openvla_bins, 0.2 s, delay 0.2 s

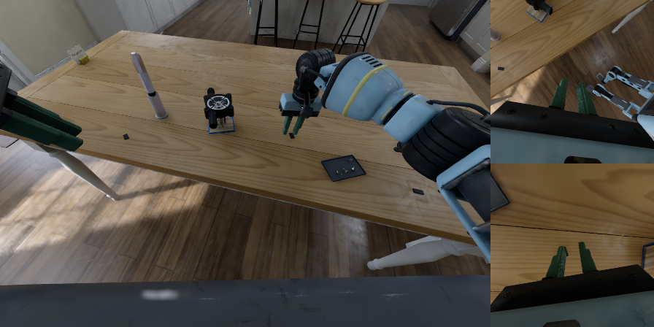R 150 -111 615, -10 61 78, -99 1 -14, 26. L -261 -41 274, 36 35 86, 52 69 -50, 20. Base. Head -1 54. Camera 1246, 0 -59 -81

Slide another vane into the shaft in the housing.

130 130 132 128 130 127 60 128 128 128 128 128 128 47 128 128 128 128 128
